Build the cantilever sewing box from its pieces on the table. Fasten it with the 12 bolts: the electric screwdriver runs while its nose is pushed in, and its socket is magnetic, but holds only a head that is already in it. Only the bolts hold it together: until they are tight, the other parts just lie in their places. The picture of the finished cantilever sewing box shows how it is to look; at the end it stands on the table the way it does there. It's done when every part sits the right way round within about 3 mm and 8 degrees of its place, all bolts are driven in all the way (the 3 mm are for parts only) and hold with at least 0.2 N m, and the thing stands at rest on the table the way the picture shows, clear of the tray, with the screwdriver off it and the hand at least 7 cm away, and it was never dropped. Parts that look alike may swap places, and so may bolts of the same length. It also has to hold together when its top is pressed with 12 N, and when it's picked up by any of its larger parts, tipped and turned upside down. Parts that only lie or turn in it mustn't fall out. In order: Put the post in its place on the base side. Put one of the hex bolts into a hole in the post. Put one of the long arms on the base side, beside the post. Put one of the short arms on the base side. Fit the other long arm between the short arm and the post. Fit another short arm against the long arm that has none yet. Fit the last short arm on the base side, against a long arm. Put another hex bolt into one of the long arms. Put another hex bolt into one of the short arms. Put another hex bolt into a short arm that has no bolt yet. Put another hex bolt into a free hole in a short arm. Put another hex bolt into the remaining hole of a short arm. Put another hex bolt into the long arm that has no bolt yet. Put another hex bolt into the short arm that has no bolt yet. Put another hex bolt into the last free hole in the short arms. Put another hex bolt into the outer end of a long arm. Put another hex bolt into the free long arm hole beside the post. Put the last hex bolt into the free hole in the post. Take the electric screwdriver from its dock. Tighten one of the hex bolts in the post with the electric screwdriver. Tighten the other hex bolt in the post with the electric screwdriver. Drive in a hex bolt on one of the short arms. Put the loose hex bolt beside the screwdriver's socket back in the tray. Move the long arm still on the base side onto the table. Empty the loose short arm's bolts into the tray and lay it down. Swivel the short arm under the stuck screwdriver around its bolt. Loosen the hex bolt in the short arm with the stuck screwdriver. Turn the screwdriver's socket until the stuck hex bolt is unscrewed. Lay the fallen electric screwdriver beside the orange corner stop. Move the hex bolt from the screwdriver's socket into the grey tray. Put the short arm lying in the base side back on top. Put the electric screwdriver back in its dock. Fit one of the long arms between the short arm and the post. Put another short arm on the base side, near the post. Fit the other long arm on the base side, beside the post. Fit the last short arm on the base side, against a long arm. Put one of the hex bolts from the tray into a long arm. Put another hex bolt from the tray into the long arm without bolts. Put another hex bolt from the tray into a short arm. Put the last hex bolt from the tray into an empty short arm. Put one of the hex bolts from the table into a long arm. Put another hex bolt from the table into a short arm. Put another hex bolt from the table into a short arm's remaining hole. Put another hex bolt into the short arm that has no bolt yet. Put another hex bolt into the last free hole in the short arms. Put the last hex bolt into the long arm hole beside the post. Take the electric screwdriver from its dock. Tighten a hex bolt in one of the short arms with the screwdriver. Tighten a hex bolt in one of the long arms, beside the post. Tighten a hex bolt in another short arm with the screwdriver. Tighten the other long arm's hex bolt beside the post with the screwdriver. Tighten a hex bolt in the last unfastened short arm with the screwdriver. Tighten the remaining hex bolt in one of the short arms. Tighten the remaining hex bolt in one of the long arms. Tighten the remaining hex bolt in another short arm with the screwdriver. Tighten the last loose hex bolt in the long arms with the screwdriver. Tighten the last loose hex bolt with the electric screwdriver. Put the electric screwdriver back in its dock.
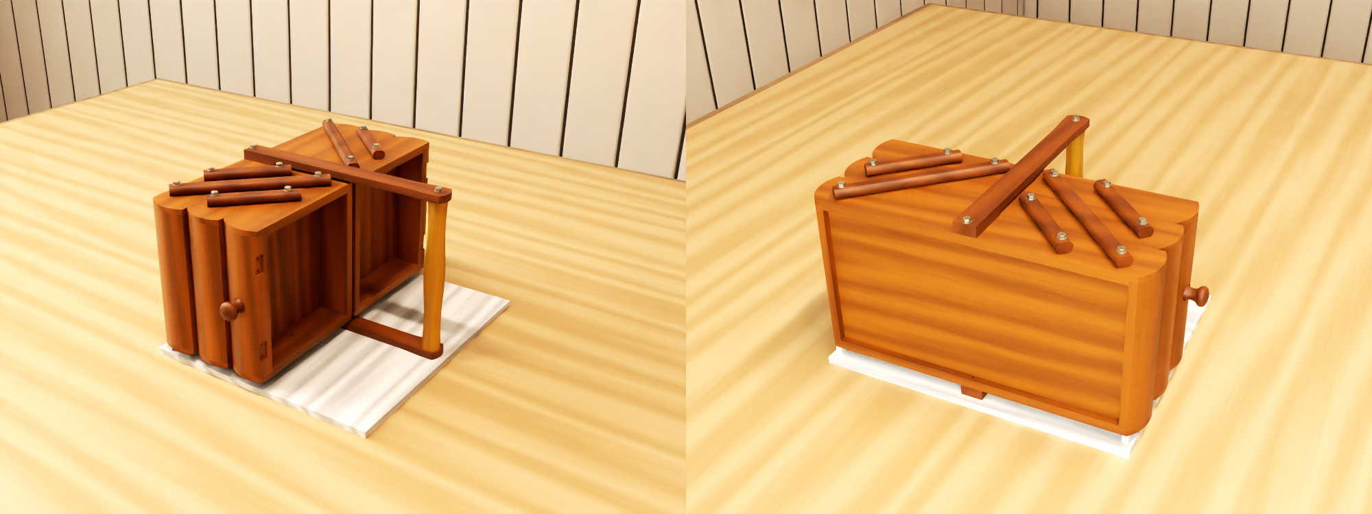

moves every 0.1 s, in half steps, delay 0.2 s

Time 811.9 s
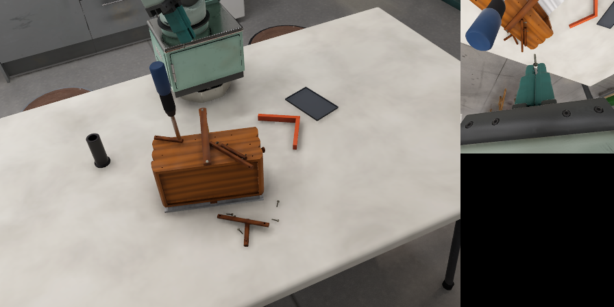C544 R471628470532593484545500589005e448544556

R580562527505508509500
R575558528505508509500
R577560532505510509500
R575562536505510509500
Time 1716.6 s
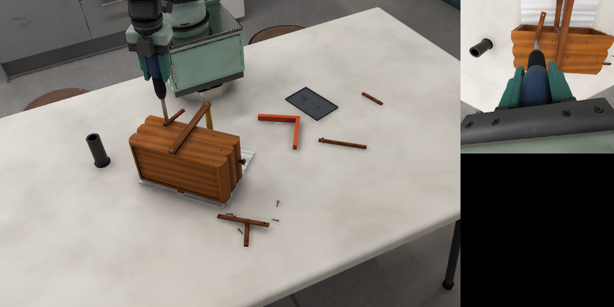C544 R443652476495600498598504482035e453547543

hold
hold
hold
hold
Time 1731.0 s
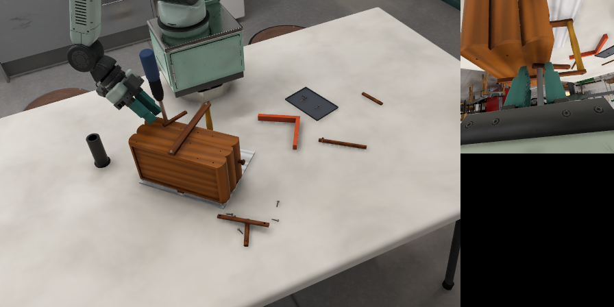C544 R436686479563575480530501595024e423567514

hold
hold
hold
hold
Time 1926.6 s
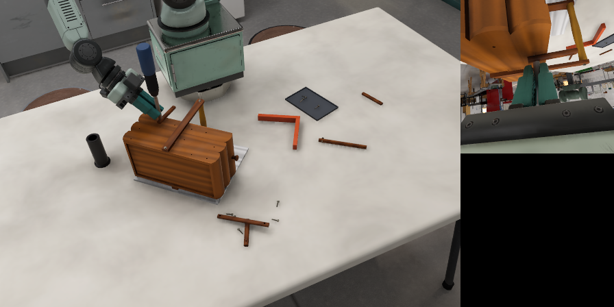C544 R438685481571568484524498597010e375588546

R504500499497462500500
R506500500496462498500
R506500500496462498500
R506500500496462498500
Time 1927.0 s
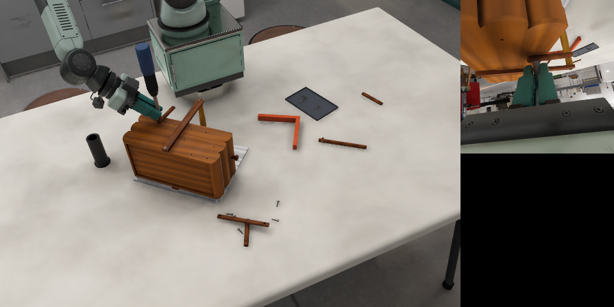C544 R438685481573568505495498600011e376591537

R506500500496462498500
R504500499496462498500
R504500499496462498500
R504500499496464498500
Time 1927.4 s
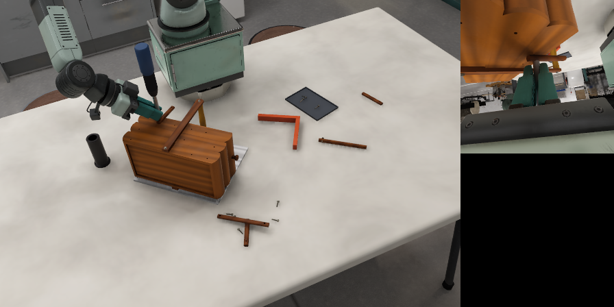C544 R438685481569567526467498594011e379595528

R503500500496462498500
R504500499496462498500
R504500499494462497500
R504500499494464497500
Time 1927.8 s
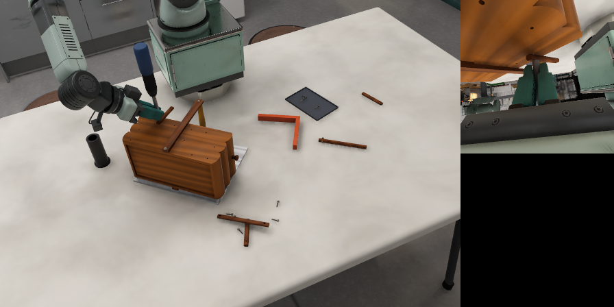C544 R438685481559567544442498581010e383598519

R504500499496462498500
R503500500496462496500
R504502499496462496500
R503502497496462496500
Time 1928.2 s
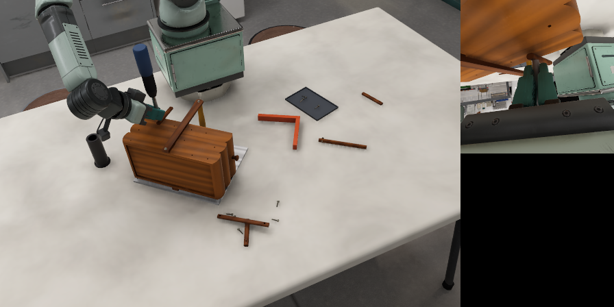C544 R438685482545568559421498562010e388601511

R503502497496464496500
R504500499496464496500
R506500497496464496500
R507500499496464496500
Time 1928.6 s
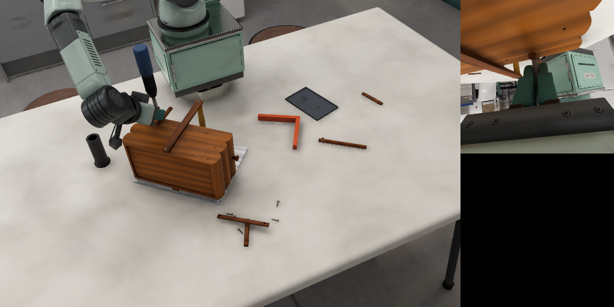C544 R438685481526567569407498537010e394603505

R506500500497468494500
R506500500499480496500
R506500500499494496515
R506500500499500496512
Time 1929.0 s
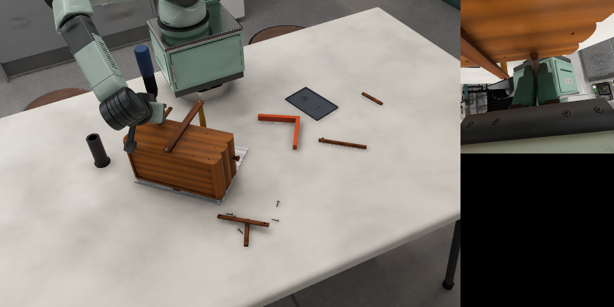C544 R438685481511568573401499516010e399603500

R503500500
hold
hold
hold
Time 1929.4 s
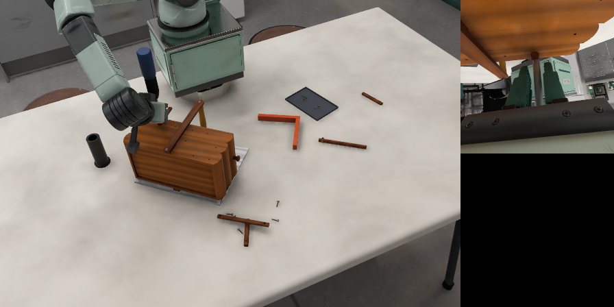C544 R438685481512568573401500516022e399603501

R500500500500506500500
R500500500500520500500
R500500500500532500500
R500500500500536500500
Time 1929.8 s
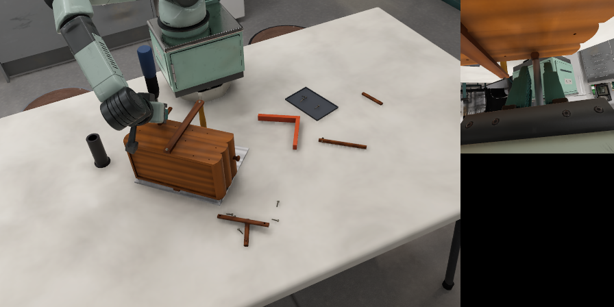C544 R438685481517568572403500522022e397603502

R500500500500536500500
R500500500500536500500
R500500500500538500500
R500500500500536500500
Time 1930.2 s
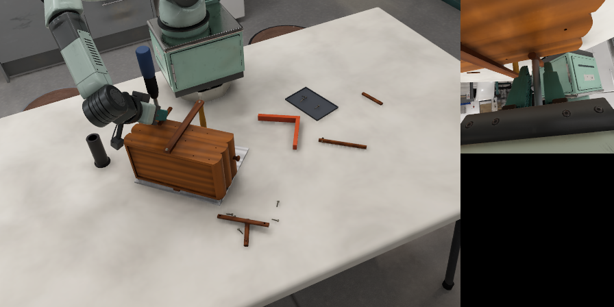C544 R438685481536568564412500548022e392602507

R500500500500538500500
R500500500500536500500
R500500500500538500500
R500500500499538499500
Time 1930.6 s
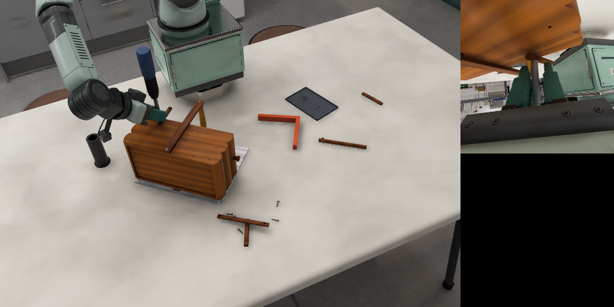C544 R438685481552568552429500571022e386599515

R500500500500536500500
R500500500500536500500
R500500500500536500500
R499500501500538500500
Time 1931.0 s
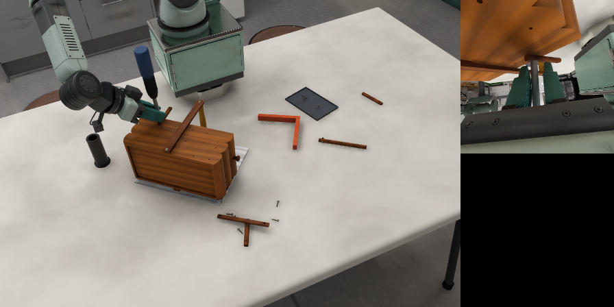C544 R438685481565568535452500588023e381596523

R500498500500538500500
R500498500500536500500
R500500500500536500500
R499500501500536500500
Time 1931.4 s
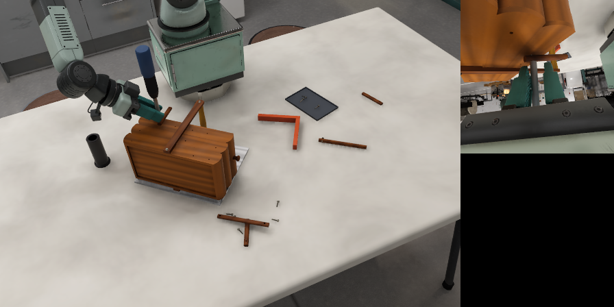C544 R438685481571568518476500597022e379594530

R499500501500536500500
R500500500500536500500
R500500500499536501500
R500500500499538501500
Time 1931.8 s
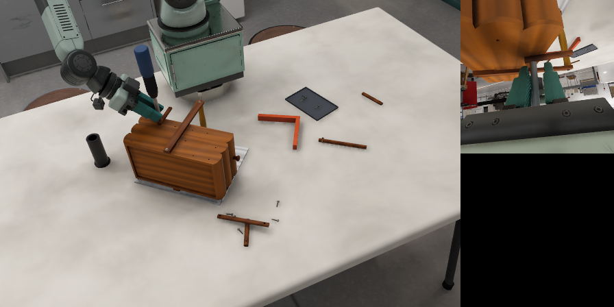C544 R438685481573568495507499600022e376590540

R500498500499536499500
R500498500499536499500
R500500500500538500500
R500500500500538500500
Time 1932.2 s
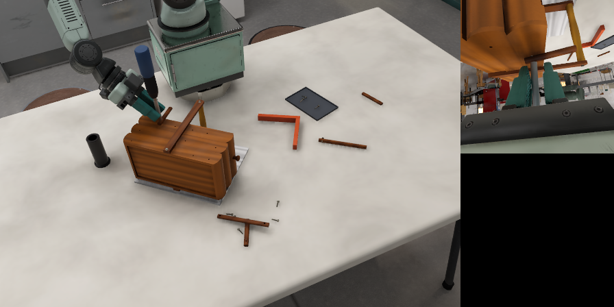C544 R438685481569568475534500594022e374588549

R499500501500532500500
R500500503500518500500
hold
R500500500
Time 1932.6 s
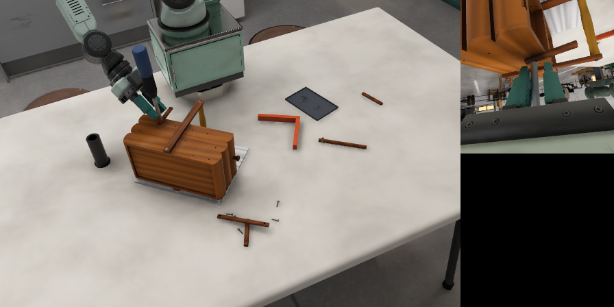C544 R438685481561568460555500584022e373588555

hold
Re507492493
hold
hold
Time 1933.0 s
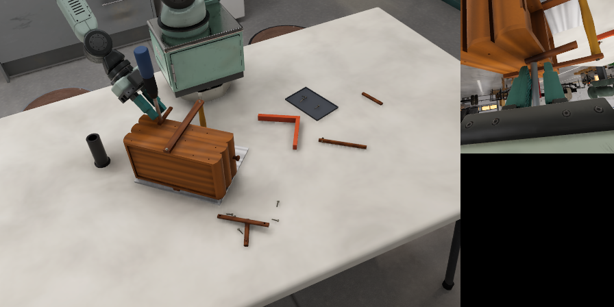C544 R438685481561568460555500584022e373587554

hold
hold
hold
hold
